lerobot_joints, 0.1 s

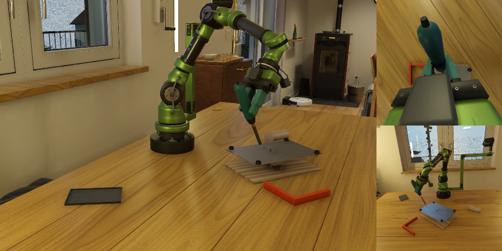R joints -28 25 -52 95 -38 85 73, 360 -192 986, -22 -48 -85, -91 42 0, 30. Camera 716 -1305 1244, -43 87 -26, 90 45 1
{"j1.pos": -27.9, "j2.pos": 25.0, "j3.pos": -52.1, "j4.pos": 94.8, "j5.pos": -38.1, "j6.pos": 84.9, "j7.pos": 72.9, "grip.pos": 32}

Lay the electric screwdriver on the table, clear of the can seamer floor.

{"j1.pos": -19.3, "j2.pos": 20.2, "j3.pos": -50.6, "j4.pos": 97.6, "j5.pos": -30.7, "j6.pos": 79.3, "j7.pos": 64.5, "grip.pos": 1}
